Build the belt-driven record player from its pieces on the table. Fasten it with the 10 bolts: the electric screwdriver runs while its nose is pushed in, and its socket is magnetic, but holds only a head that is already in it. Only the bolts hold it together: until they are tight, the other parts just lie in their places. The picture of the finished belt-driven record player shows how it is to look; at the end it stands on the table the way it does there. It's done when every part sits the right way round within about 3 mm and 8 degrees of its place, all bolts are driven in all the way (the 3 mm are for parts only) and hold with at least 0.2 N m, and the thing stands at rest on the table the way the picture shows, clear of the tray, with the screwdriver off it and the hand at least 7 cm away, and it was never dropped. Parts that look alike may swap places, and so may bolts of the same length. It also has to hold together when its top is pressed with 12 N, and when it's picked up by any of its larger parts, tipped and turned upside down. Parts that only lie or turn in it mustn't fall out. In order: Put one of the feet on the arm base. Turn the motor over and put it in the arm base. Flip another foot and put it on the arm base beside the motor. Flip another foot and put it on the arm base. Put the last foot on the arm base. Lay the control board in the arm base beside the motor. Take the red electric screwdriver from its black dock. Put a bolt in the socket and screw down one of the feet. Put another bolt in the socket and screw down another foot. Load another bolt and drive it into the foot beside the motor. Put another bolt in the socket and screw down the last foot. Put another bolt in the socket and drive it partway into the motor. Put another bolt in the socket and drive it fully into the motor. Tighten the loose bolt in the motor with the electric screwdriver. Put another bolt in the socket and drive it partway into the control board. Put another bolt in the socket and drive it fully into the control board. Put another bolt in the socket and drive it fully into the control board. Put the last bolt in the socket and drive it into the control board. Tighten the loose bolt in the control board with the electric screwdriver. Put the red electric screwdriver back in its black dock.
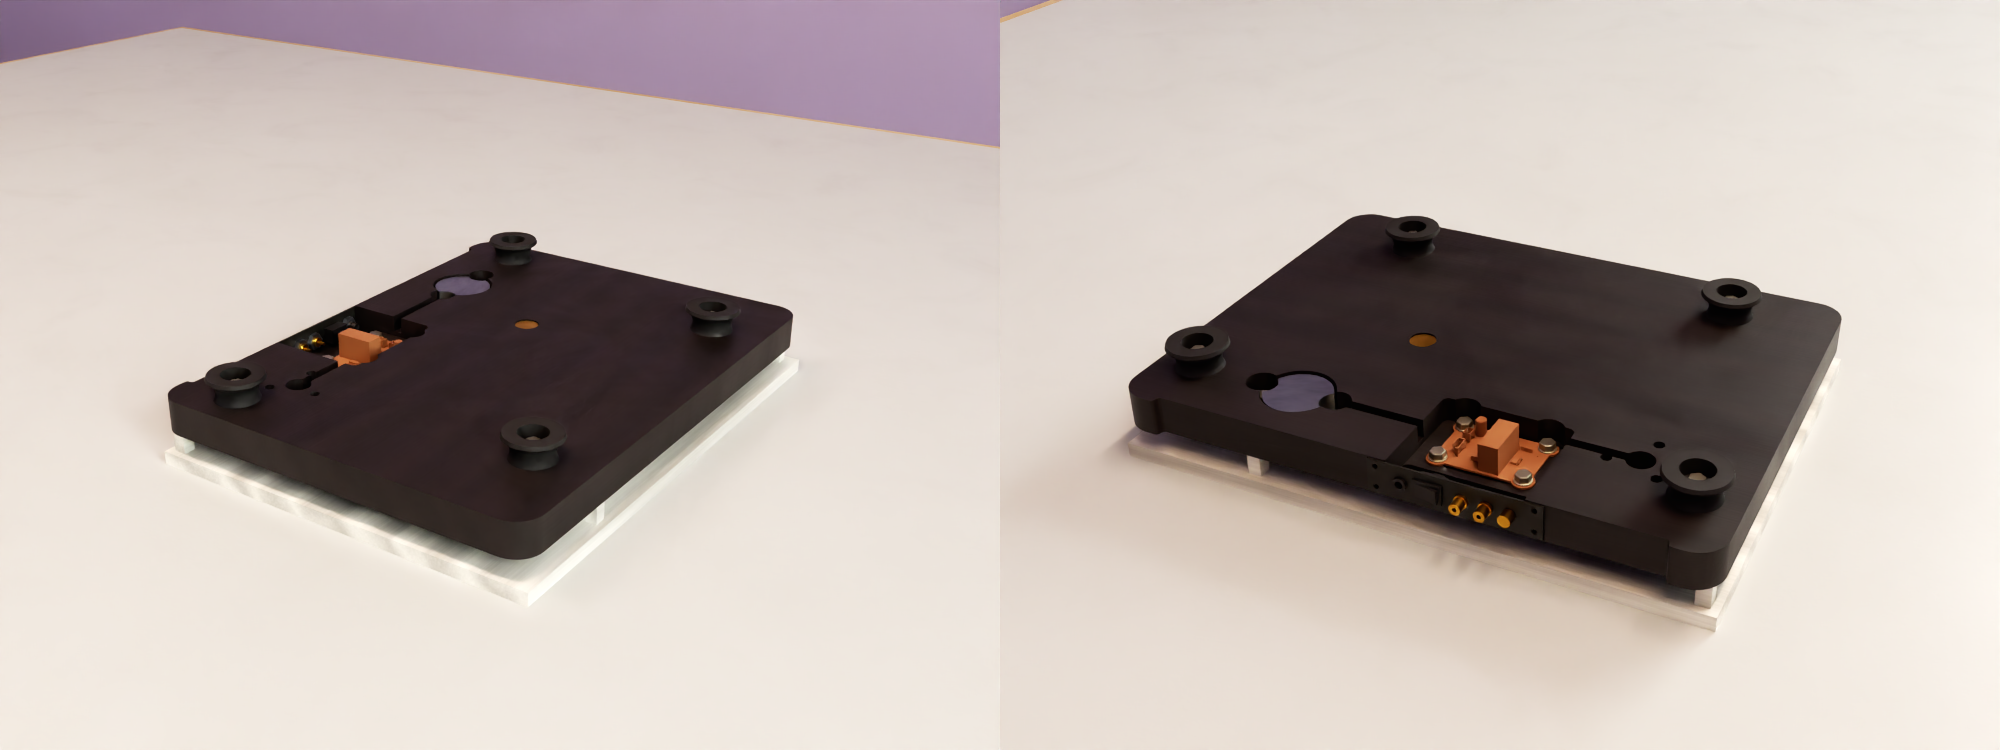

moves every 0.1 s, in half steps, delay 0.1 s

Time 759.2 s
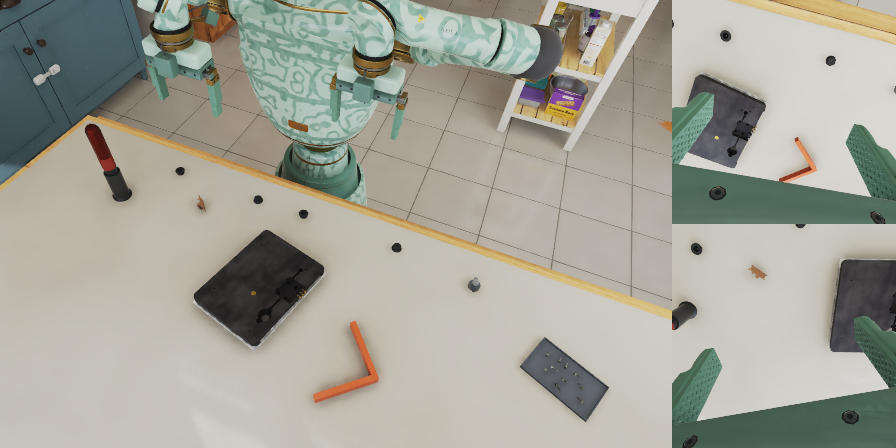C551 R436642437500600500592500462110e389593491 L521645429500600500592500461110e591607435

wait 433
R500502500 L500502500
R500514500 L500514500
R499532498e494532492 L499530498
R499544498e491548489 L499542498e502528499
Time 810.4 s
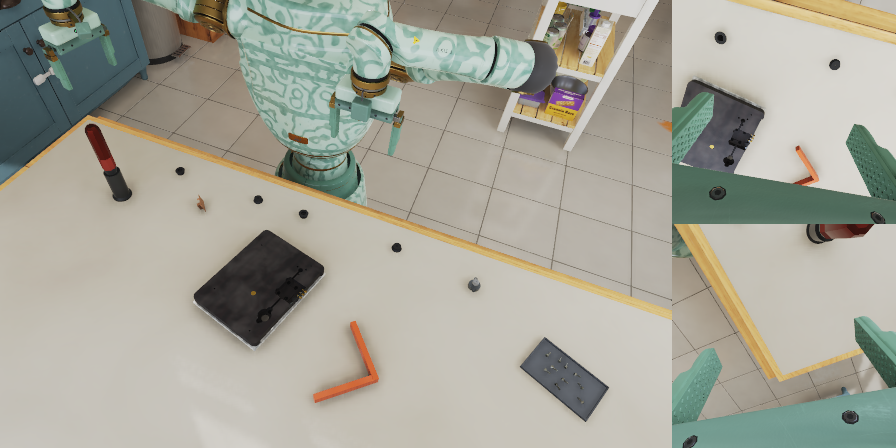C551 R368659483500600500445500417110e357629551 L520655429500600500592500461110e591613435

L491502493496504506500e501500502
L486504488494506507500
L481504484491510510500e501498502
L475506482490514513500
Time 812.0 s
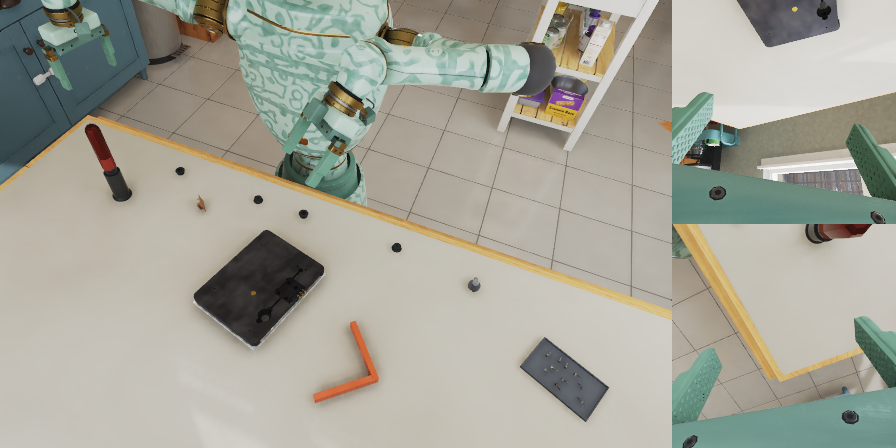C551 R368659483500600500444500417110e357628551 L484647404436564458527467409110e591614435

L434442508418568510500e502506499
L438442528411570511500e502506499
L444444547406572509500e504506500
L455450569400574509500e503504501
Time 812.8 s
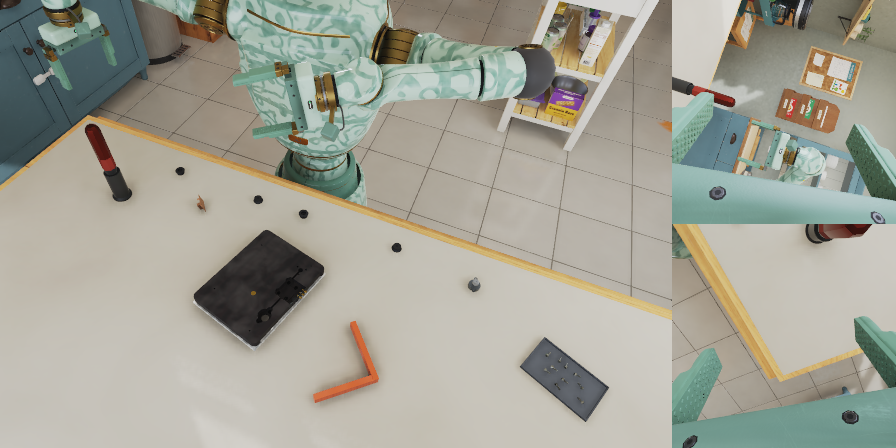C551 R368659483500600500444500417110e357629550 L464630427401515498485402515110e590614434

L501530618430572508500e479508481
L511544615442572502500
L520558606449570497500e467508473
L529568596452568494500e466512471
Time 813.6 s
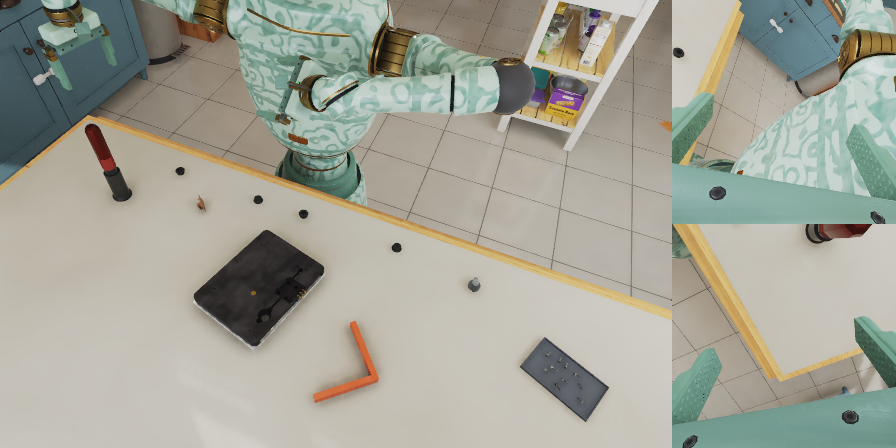C551 R368659483500600500444500417110e357629551 L474655468439544566540445573110e578619424

Re501498502 L552584511456550482500e462514477
L549582497456546482500e461516479
Re499506498 L542576481456540483500e464520480
L533566469457536485500e466518481
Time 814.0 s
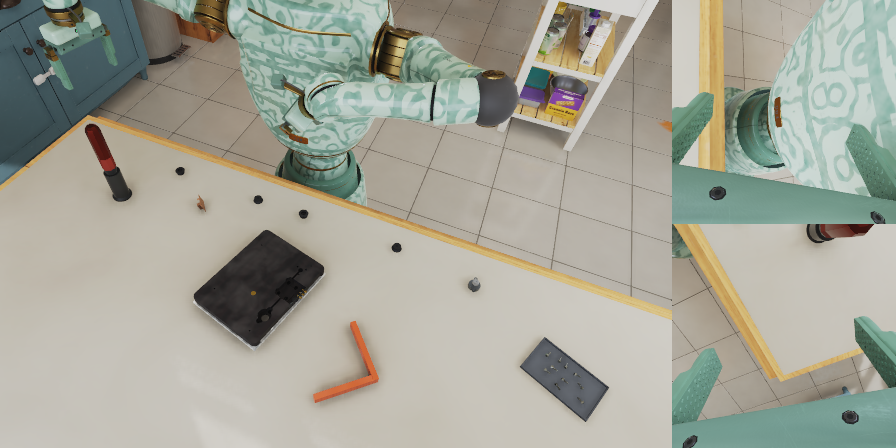C551 R367659483500600500444500417110e357630550 L486675468474574562563465569110e571623419

Re502490504 L530556468458530487500e465514484
L523552460460526486500e468520485
Re501496502 L513542453460522488500e469518487
L509538455463516489500e469520489
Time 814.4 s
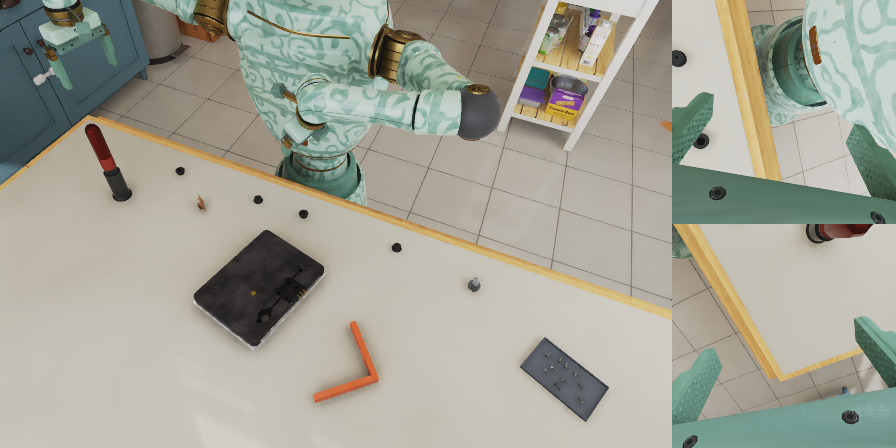C551 R368659483500600500444500417110e357628551 L490684461490589544573477564110e564627416

L504530457466512492500e474520489
L500522459467510494500e475516493
Re499506498 L497518462472508494500e477518492
L494512466475506497500e480514493
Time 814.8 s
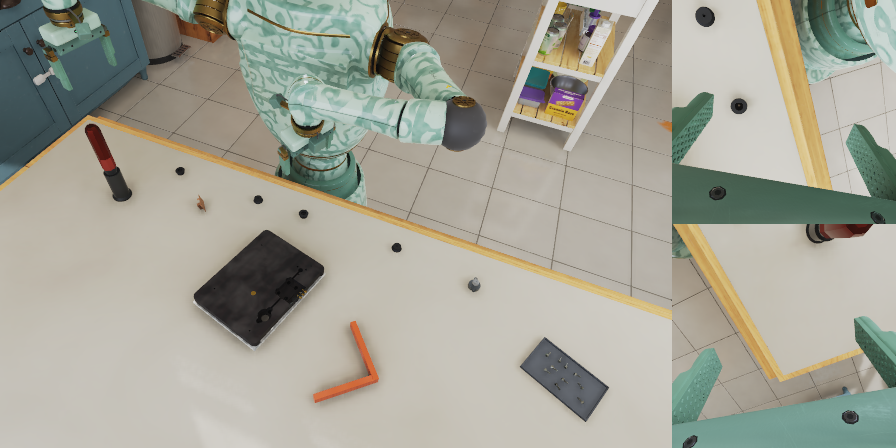C551 R368659483500600500444500417110e357628551 L491691452498598521578488562110e559631415

L494510470478504498500e484516493
L494506474480502499500e486512497
L496504480485502500500e488510496
Re501500502 L496504484487502499500
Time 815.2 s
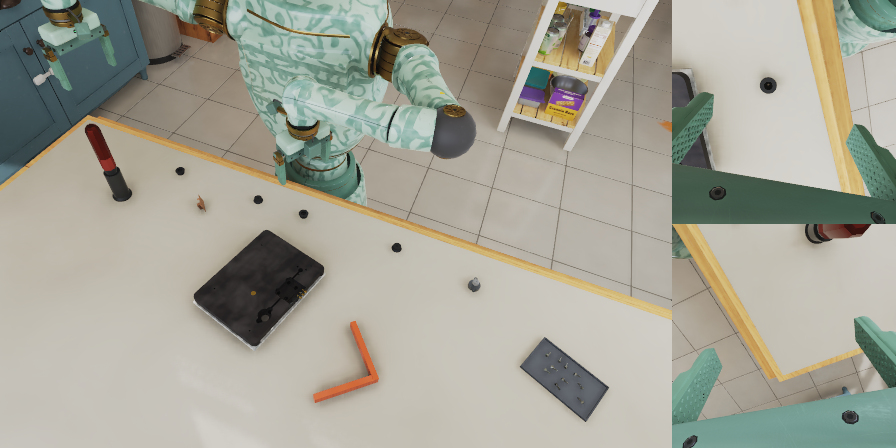C551 R368659483500600500444500417110e357629550 L490693445499600507579496561110e556634414

L495502487491500499500e491506499
L497498493494500500500
L501500497
hold
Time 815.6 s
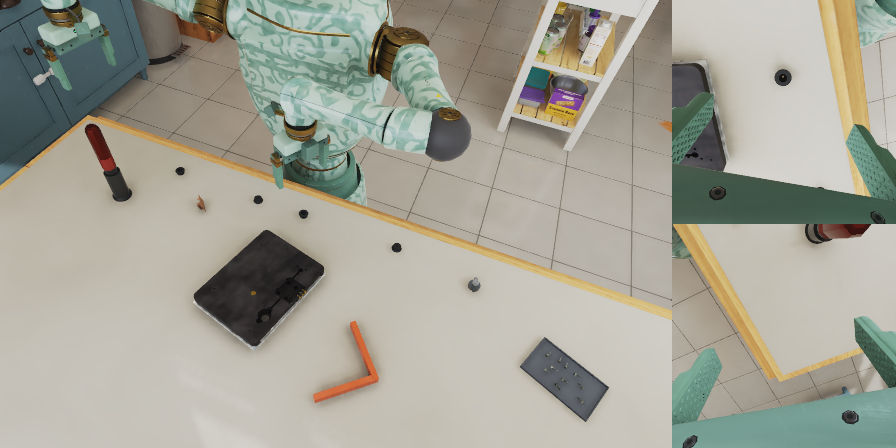C551 R368659483500600500444500417110e357628551 L489693443500600500580500560110e555635414

hold
hold
hold
hold
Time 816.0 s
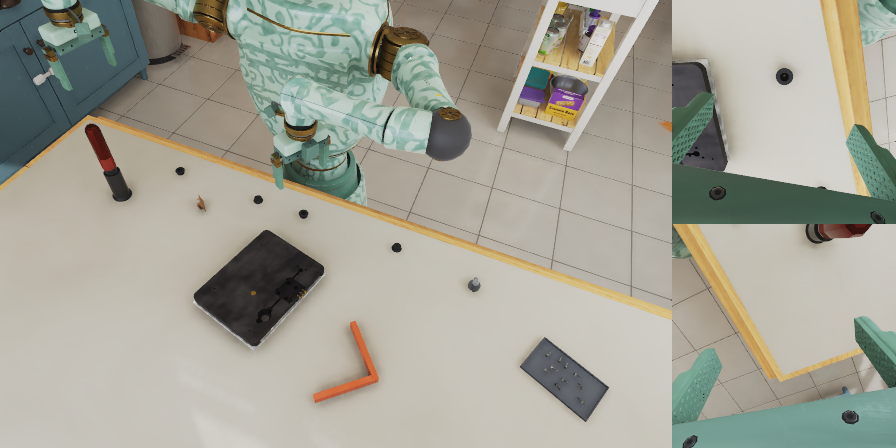C551 R368659483500600500444500417110e357628551 L489693443500600500580500560110e555635414

hold
hold
L501506502
L501520502
L503540503
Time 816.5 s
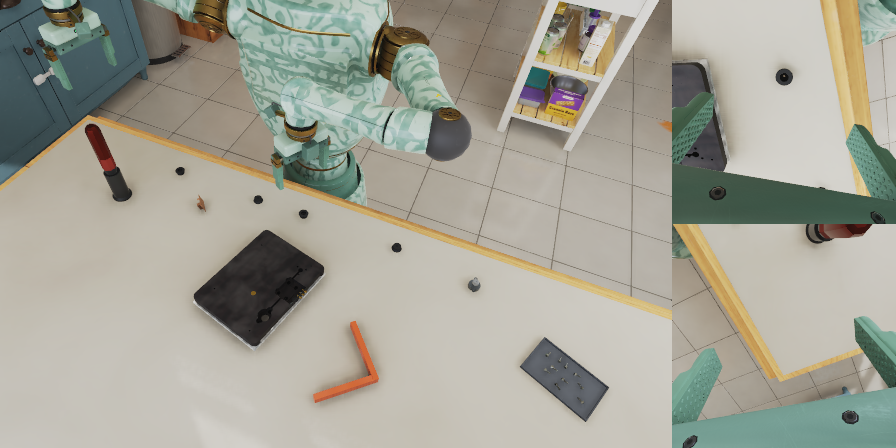C551 R368659483500600500444500417110e357628551 L489695443500600500580500560110e555636413

L503566501
L500584500497500499460
L500588500497498499460
L501578502500498500460
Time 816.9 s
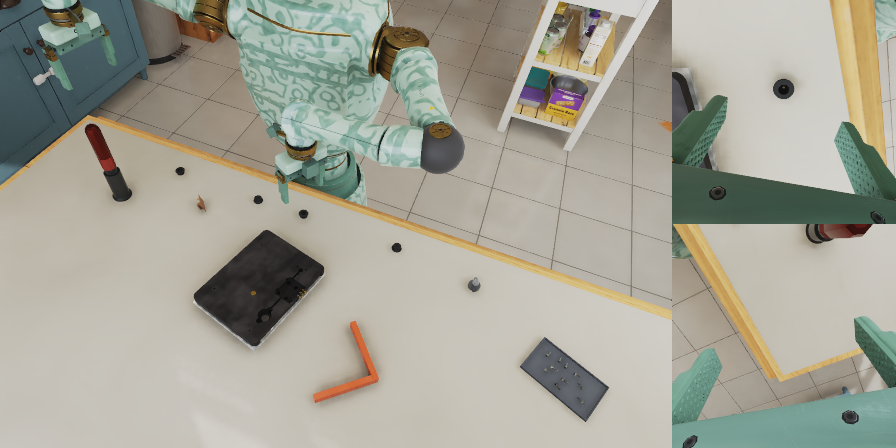C551 R368659483500600500444500417110e357628551 L489712443501600500579500561070e554645413

L503554501500500500468
L502530499
L500514500
hold
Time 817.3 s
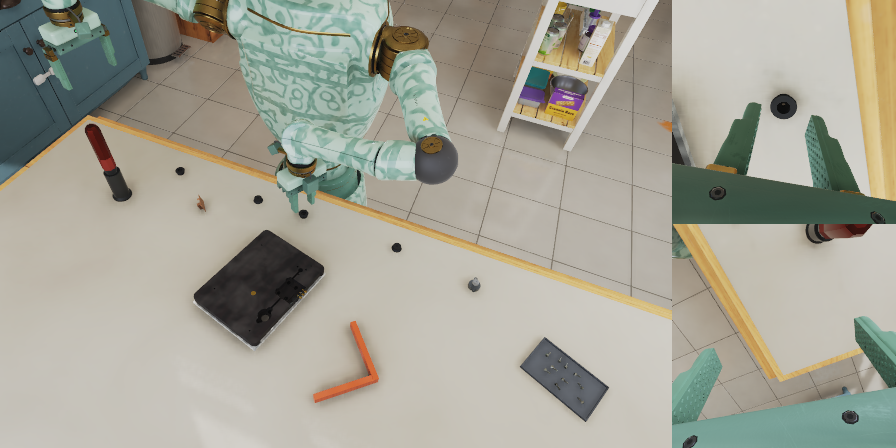C551 R368659483500600500444500417110e357628551 L489721443501600500579500561038e553650413

L500500500
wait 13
L503506501
L504516498
L504526498
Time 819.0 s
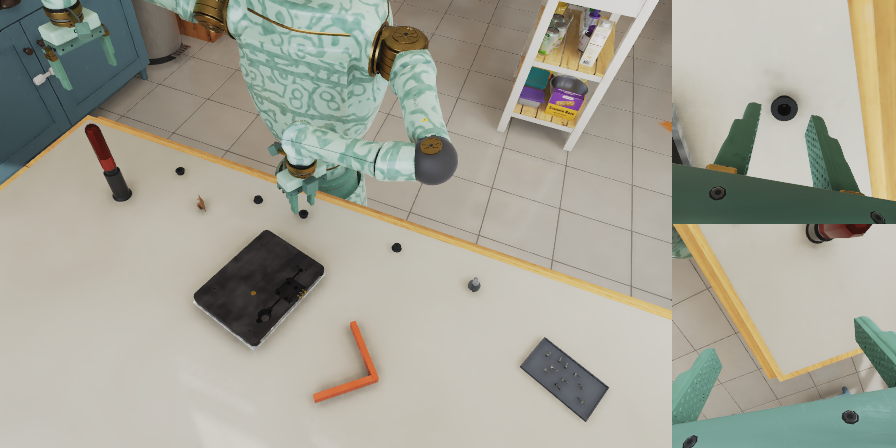C551 R368659483500600500444500417110e357628551 L489722443501600500579500561038e553651413

L502534499
L503528501
L503516501
hold
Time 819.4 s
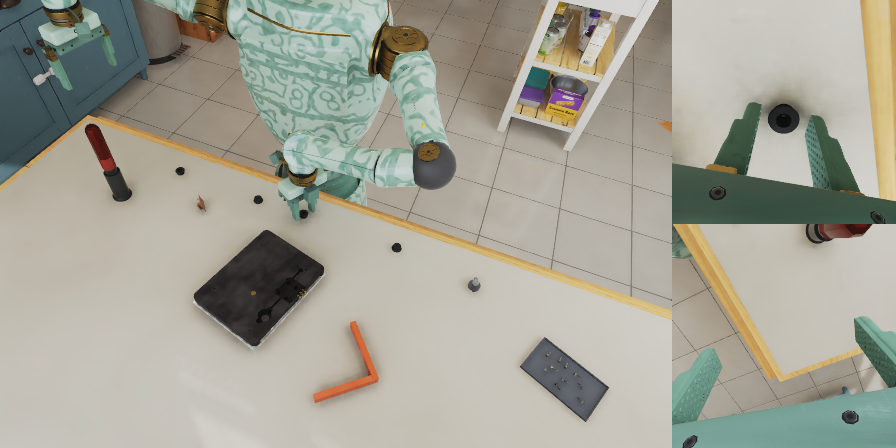C551 R368659483500600500444500417110e357628551 L490728442501600500579500561038e553655414

hold
L500500500500500500497
hold
L500500500500500500497
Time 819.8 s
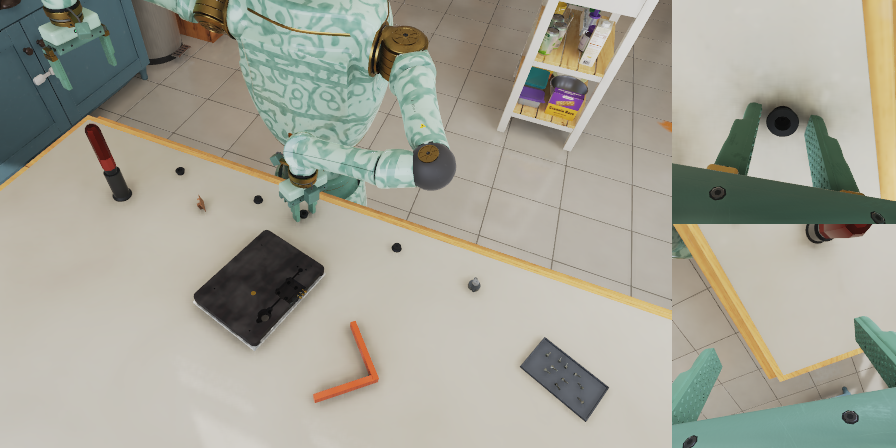C551 R368659483500600500444500417110e357628551 L490729442501600500579500561035e553655414

hold
L501498502499500503497
hold
L500500500500500500497
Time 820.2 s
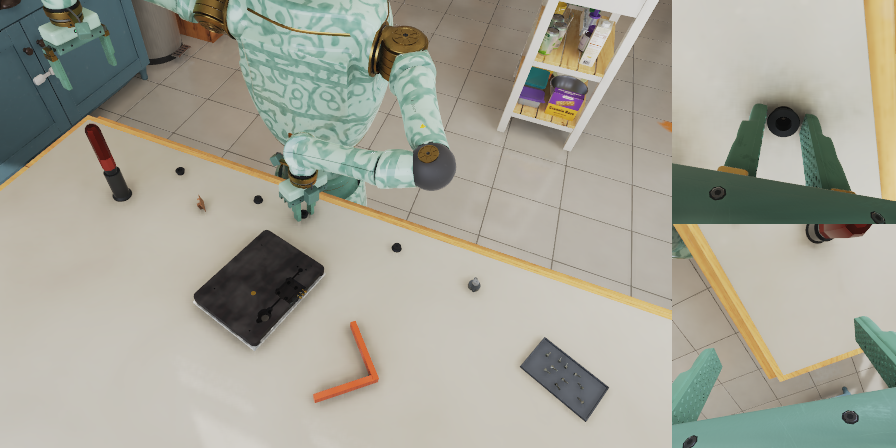C551 R368659483500600500444500417110e357628551 L490729442500600499579501561029e554655414

L500500500
L501500502500500500497
L501498502500500500500
L500498500500500500497
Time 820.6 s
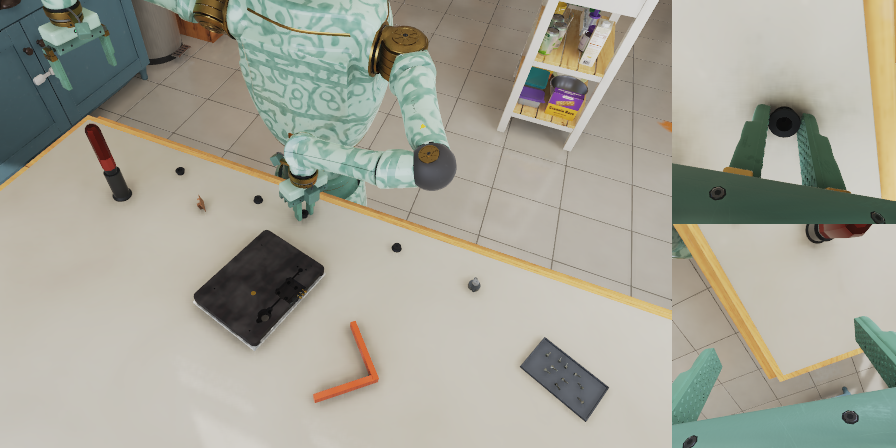C551 R368659483500600500444500417110e357628551 L490729442500600500579500561024e554655414

hold
L500500500500500500497
hold
hold
hold
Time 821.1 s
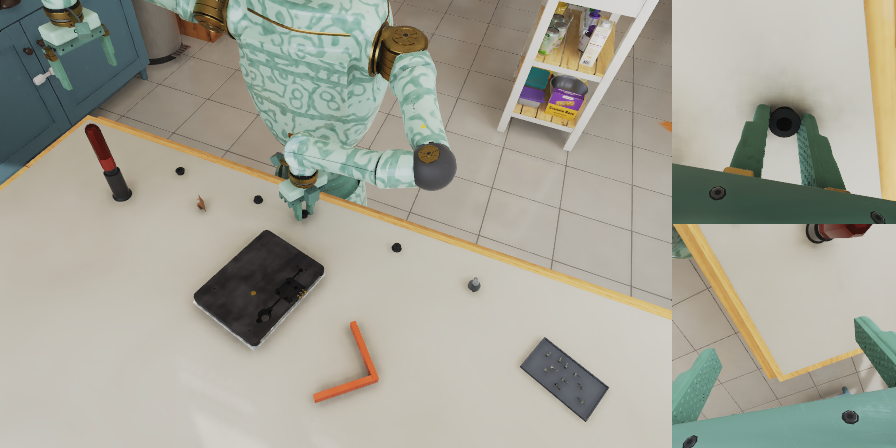C551 R368659483500600500444500417110e357628551 L490729442500600500579500561024e554655414

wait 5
L501498502
L501490502500502500500
L500478500
L497460497500508500500
L492442490500516500500
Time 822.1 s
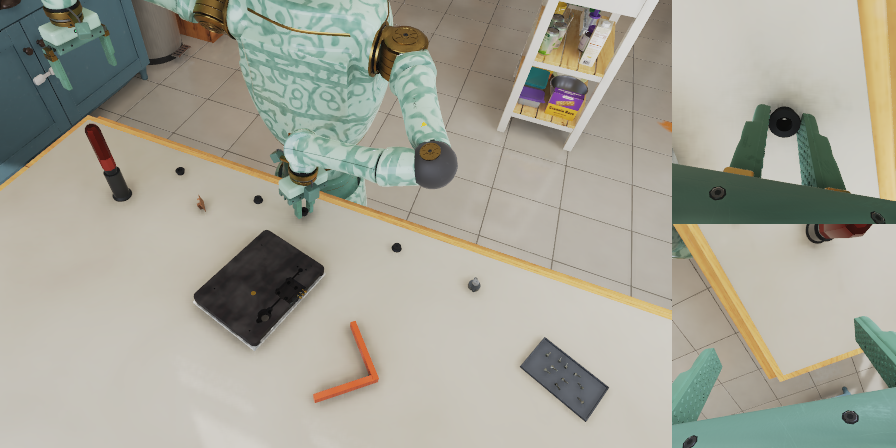C551 R368659483500600500444500417110e357628551 L490724442500600500581500559024e554652413

L483436475500522500500e496460495
L469444457500528500500
L458460440500530500500
L451476429500530500500
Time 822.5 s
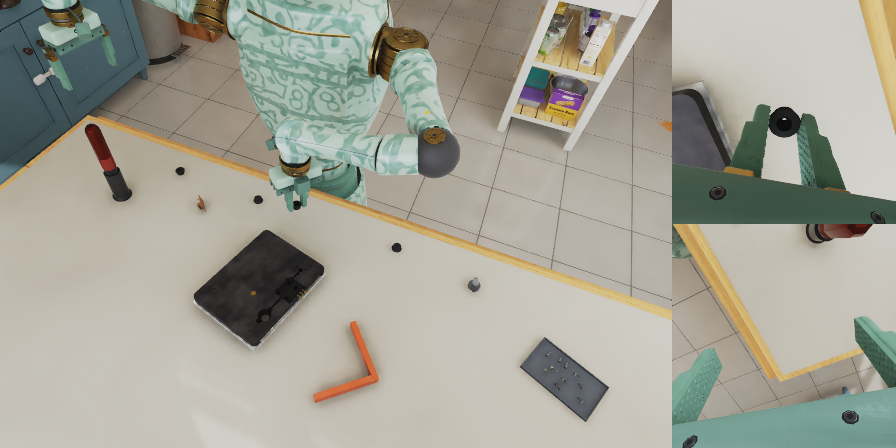C551 R368659483500600500444500417110e357628551 L482712431500600500592501539024e551643412

L450490426500530500500
L449498424500530500500
L451506429498528501500
L455514439498522501500
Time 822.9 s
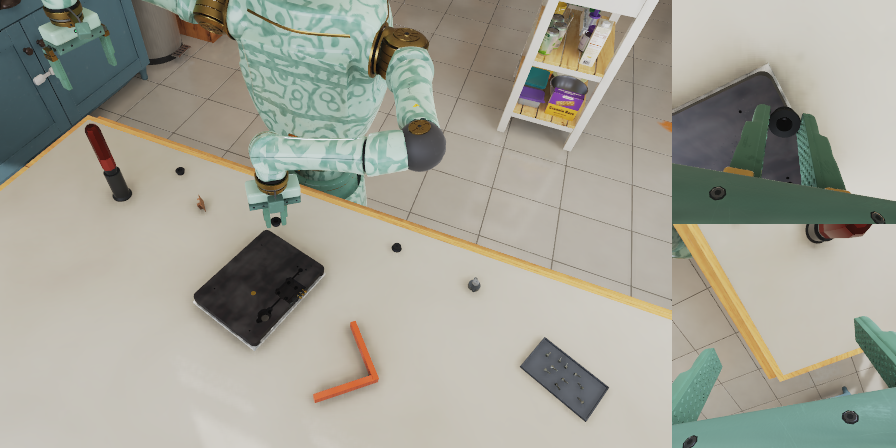C551 R368659483500600500444500417110e357628551 L471712415500600500598500518024e543641412

L466516455498514501500
L481514475498508501500
L492510490
L497504497
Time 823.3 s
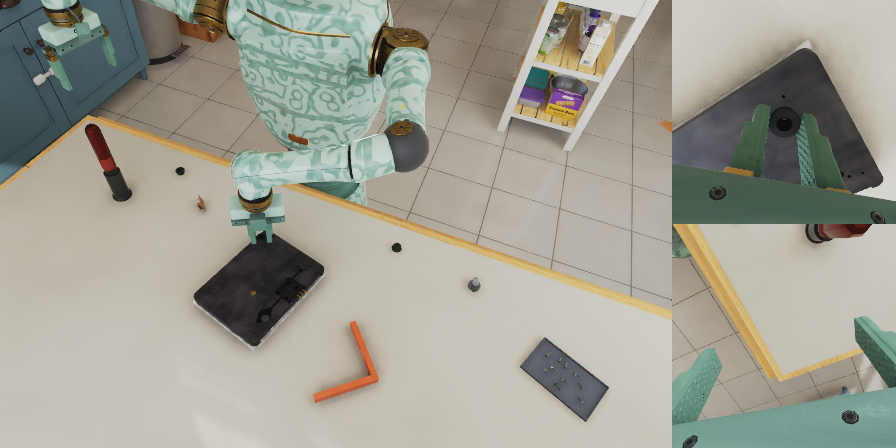C551 R368659483500600500444500417110e357628551 L467715410500600500599500513024e537642413

hold
L500500500
hold
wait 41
L501502502
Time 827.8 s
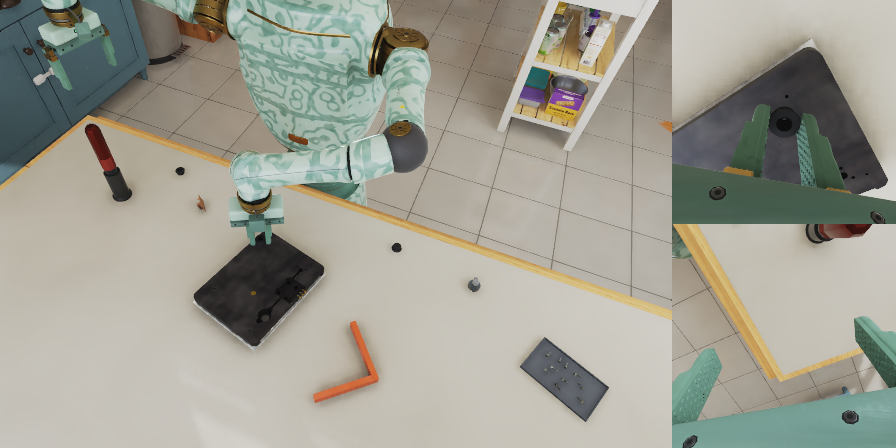C551 R368659483500600500444500417110e357628551 L467715410500600499599501513024e537642413

L500504506
L499510509
L500516511
L502520510
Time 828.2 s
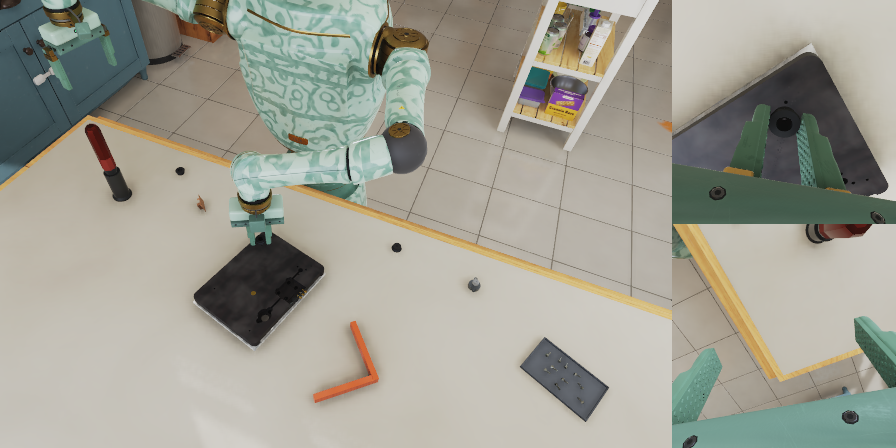C551 R368659483500600500444500417110e357628551 L467717412500600499599500513024e537644413

L500518506
L499514503
L501508502
L501504502
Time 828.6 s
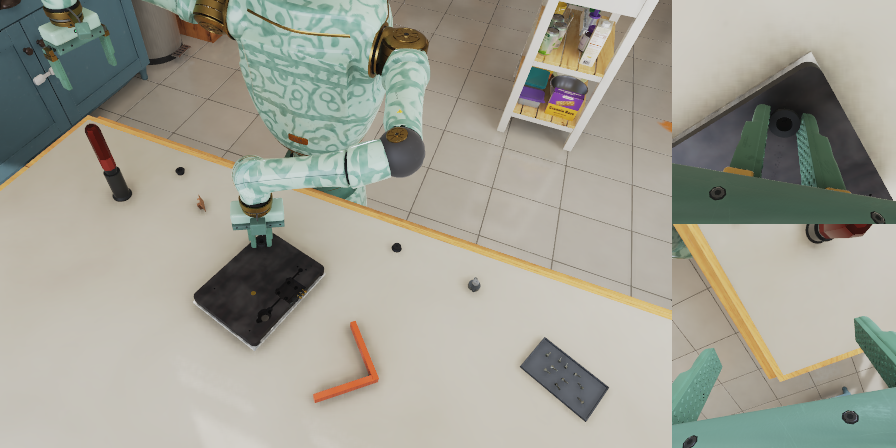C551 R368659483500600500444500417110e357628551 L467721413500600499599500513024e537646413

L500502500
hold
hold
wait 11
L501500502500500500510
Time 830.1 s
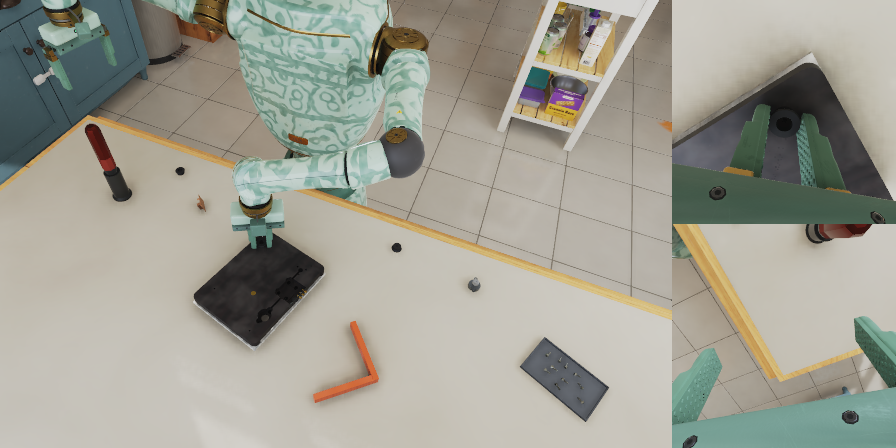C551 R368659483500600500444500417110e357628551 L467721412500600499599501513024e537646413

hold
hold
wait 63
L500498500
L504486500
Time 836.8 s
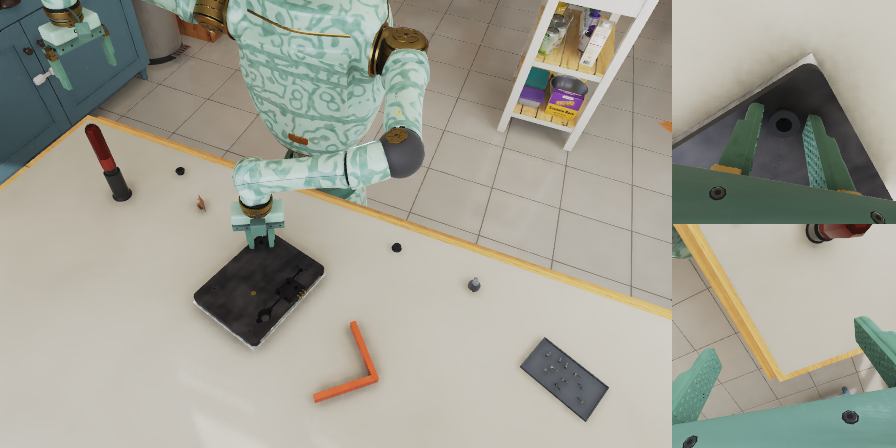C551 R368659483500600500444500417110e357628551 L467721412500600499599500513034e537646413

L509472501
L531460496500496500500
L557454492500488500500
L584464489500480500500
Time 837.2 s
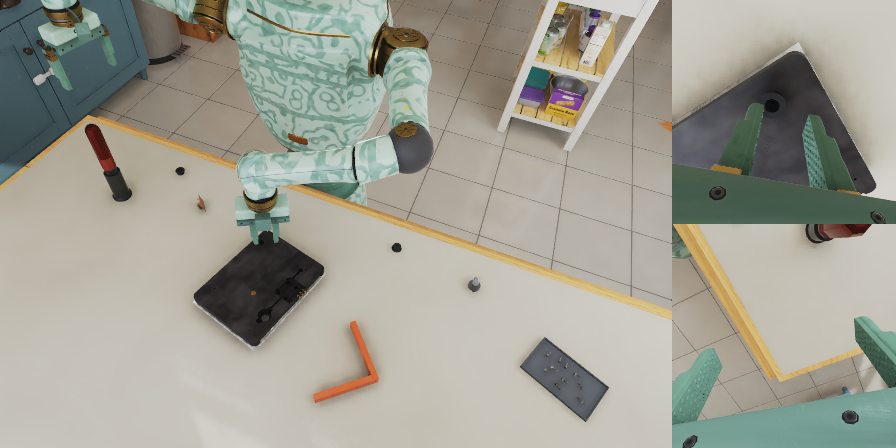C551 R368659483500600500444500417110e357628551 L475712411499600499598501519034e544641412

L602480486500476500497
L608492483502472499500
L607498486501470497500
L607500486501470497500
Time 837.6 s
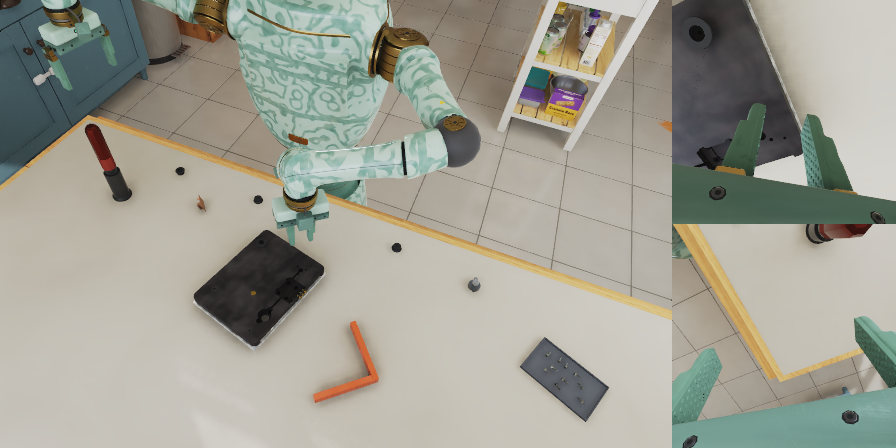C551 R368659483500600500444500417110e357628551 L498711408499600499592501539031e566639415

L609500485502470499500
L612500484500470500500
L612500484499472498503
L612500482501472497500
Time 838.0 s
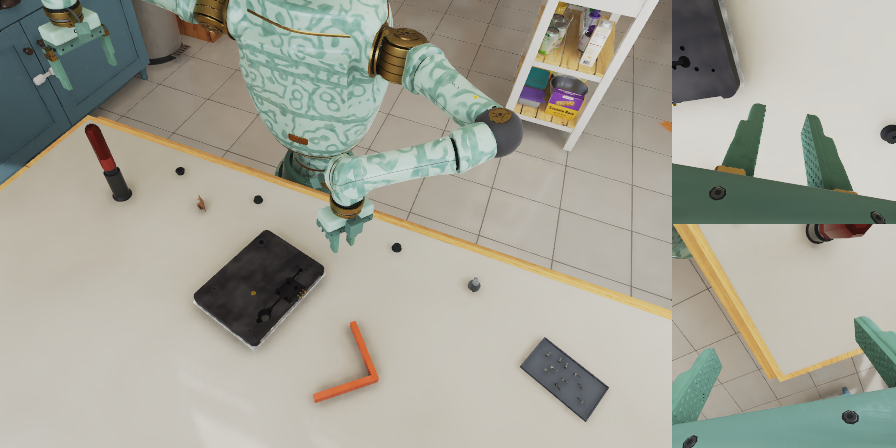C551 R368659483500600500444500417110e357628551 L522710404499600499581501558034e587640425

L610502483501470497497
L610500483499470498500
L610500483499470498500
L609500481500472500500
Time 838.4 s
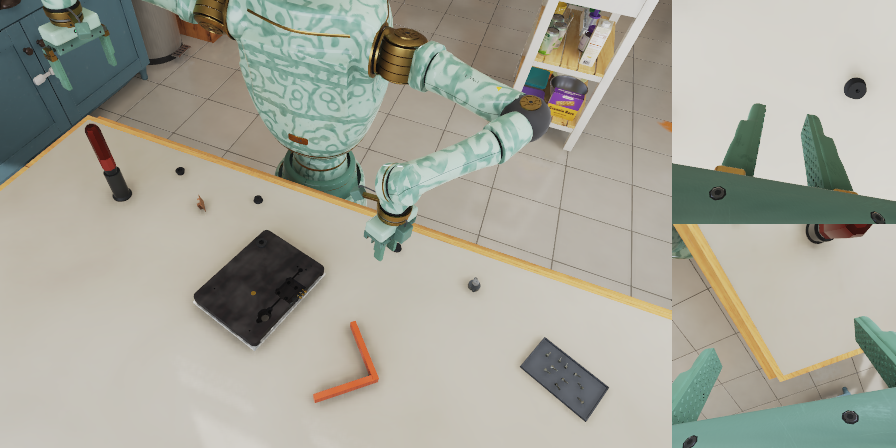C551 R368659483500600500444500417110e357628551 L546711400500600499567501575031e603642439

L607498482502472499500
L608498483501470497500
L610500483499470498503
L609504481499472498500
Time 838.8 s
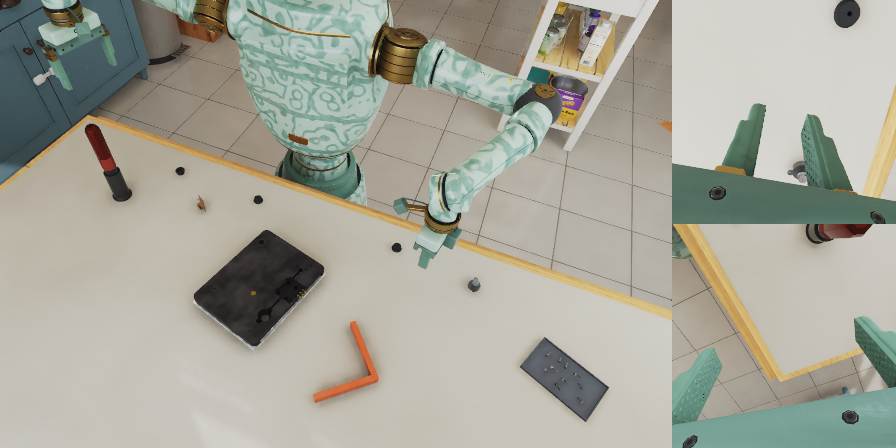C551 R368659483500600500444500417110e357628551 L569710396500600499549501587034e612644451

L606508480499472498500
L596518480499478498497
L583528485499486498500
L555530492
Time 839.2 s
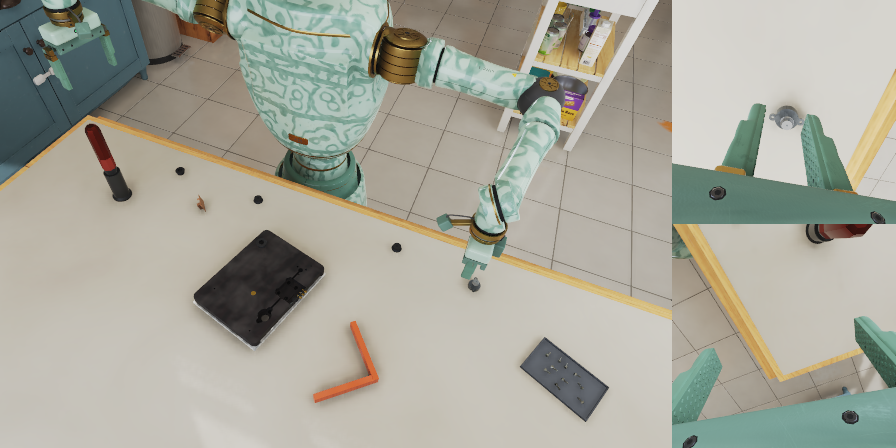C551 R368659483500600500444500417110e357628551 L587714393500600500537500593031e616645458

L527524497499498498500
L509516501
L504508500500500500500
L502502499500500500503
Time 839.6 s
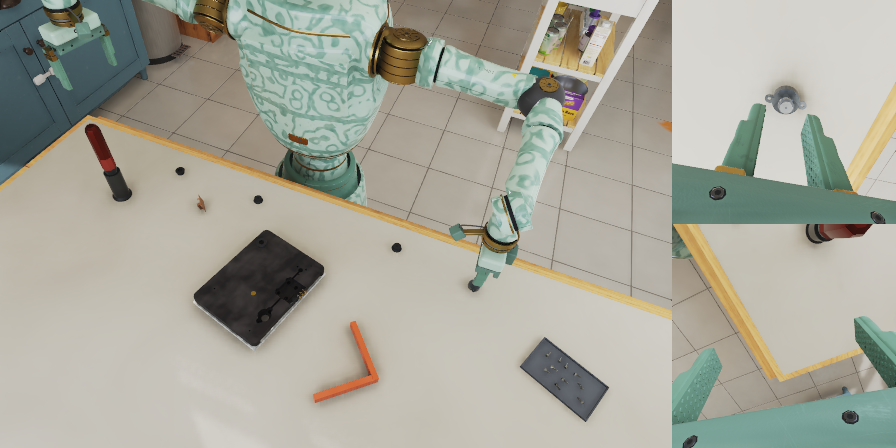C551 R368659483500600500444500417110e357628551 L591718392500600500536500593031e616645458

hold
L500498500500500500497
L501498502
hold
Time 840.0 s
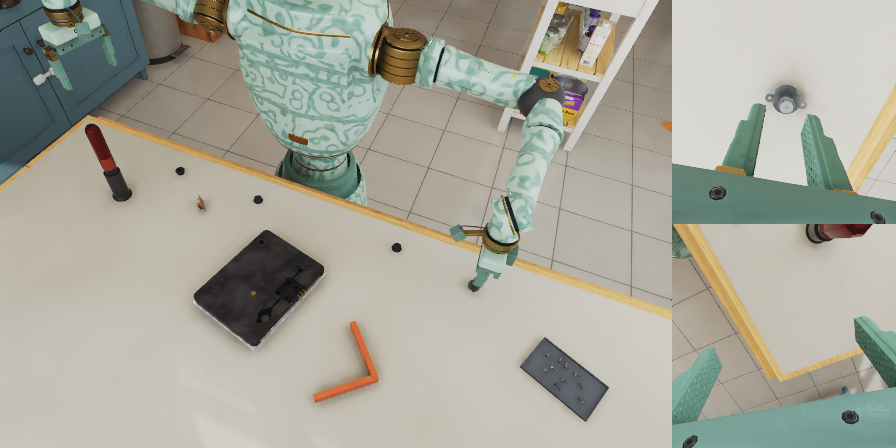C551 R368659483500600500444500417110e357628551 L591718392500600500536500593031e616645458

hold
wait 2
L500500500500500500503
hold
L500500500500500500497
